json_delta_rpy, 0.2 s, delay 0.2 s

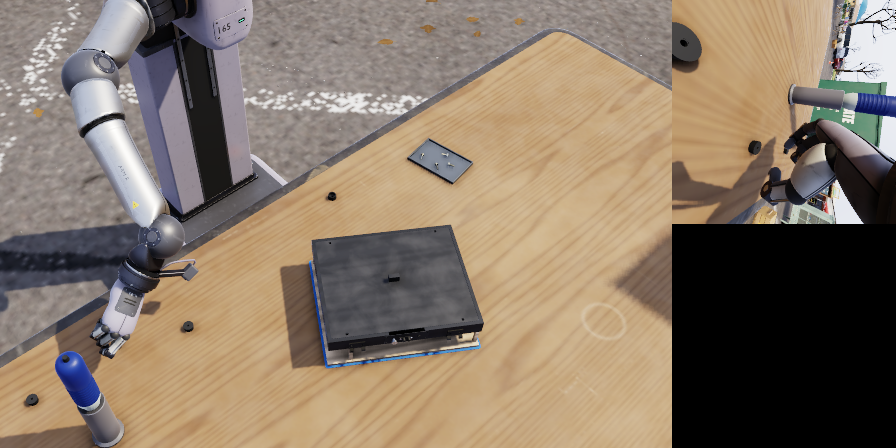R 519 -562 797, -45 -46 -77, 74 -67 -4, 19, tips 14 18 90, 14 62 91, 5 37 62, -8 34 55. Base. Camera 1203 -682 1788, -47 43 -77, 66 75 1

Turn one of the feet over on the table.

{"arm": {"position": {"x": -0.7, "y": -0.1, "z": -0.5}, "rotation": {"roll": -0.6, "pitch": 0.5, "yaw": -0.1}, "grip": 0.24}}
